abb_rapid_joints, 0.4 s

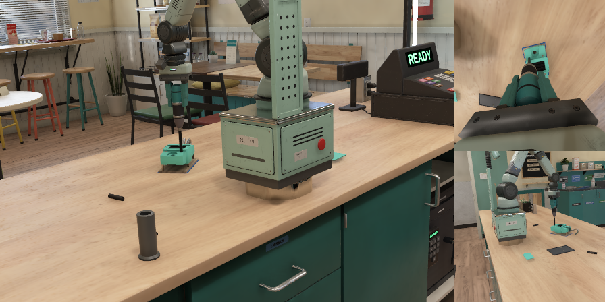R joints -17 24 -10 124 7 32 62, 381 28 225, 0 0 -100, 86 50 0, 36. Camera -1038 1251 552, 68 -69 -26, -72 -69 -5
MoveAbsJ [-17.1,23.5,-9.8,124.2,6.9,32.5,61.9], vmax, fine, tool0;
g_MoveTo 36.4;

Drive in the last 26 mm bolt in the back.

MoveAbsJ [-17.1,23.2,-9.9,124.3,7.1,32.6,62.0], vmax, fine, tool0;
g_MoveTo 0.2;
